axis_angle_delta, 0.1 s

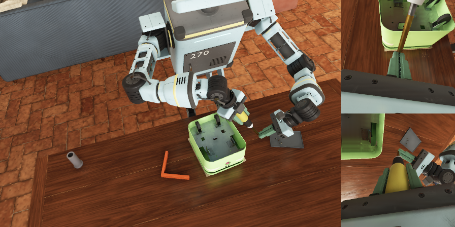R 526 -4 1042, 9 49 -87, -52 77 38, 36. L 543 87 901, -13 -73 -67, -98 18 0, 2. Base. Camera 1095 -323 1862, -64 5 -77, 23 97 -13

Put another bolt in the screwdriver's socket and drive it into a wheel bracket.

right position: 0.0 0.0 0.1; rotation: 0.37 -0.74 -0.56 0.1; gripper: 2.6
left position: -0.1 -0.2 0.1; rotation: -0.71 0.53 -0.47 0.1; gripper: 0.0
base: 0.0 0.0 0.0
